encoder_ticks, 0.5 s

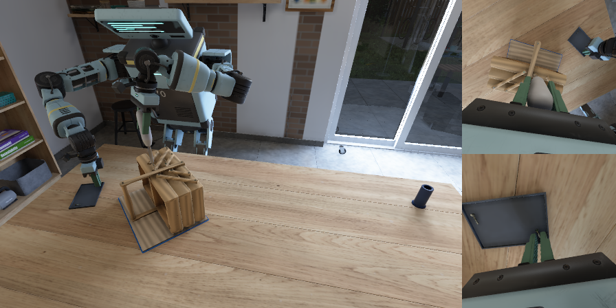R joints 113 31 -118 91 -92 61 -57, 514 -177 781, 0 0 -100, -88 -47 0, 8. L joints 118 30 -69 89 88 -99 18, 565 133 1102, 18 -16 -97, -65 -76 1, 33. Torso joints 426. Base. Camera 1211 565 1468, -82 -18 -54, -21 98 0
3333,2397,707,3081,1003,2744,1398,8,3387,2395,1259,3063,3054,925,2253,33,426,0,0,2048

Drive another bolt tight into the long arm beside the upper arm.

3325,2394,707,3073,999,2739,1395,9,3388,2394,1260,3063,3054,924,2253,0,426,0,0,2048
